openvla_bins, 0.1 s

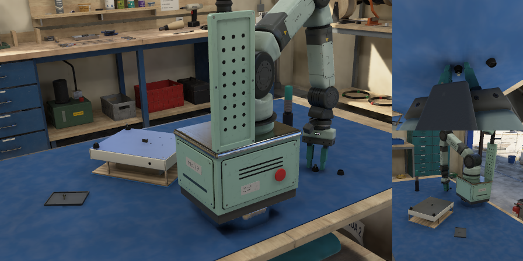R 391 112 1386, -4 98 20, 87 13 -47, 32. Camera 608, -5 -94 -34

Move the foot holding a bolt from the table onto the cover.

128 128 128 135 129 123 87
